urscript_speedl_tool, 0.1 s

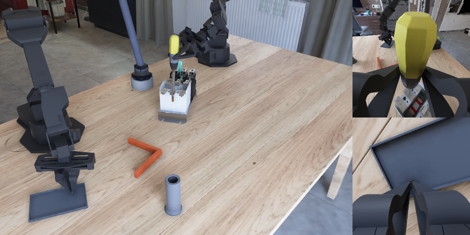R -298 649 651, 0 100 0, -100 0 -6, 2. L -13 418 1042, -78 45 -42, -47 1 88, 30. Camera 664, 0 54 84, 100 1 0

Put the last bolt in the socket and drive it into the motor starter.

speedl(in_tool([-0.006, -0.036, -0.081, 0.10, -0.01, 0.28]), a=5) # right
rq_move(255) # right
speedl(in_tool([0.000, 0.000, 0.000, 0.00, 0.00, 0.00]), a=5) # left
rq_move(181) # left
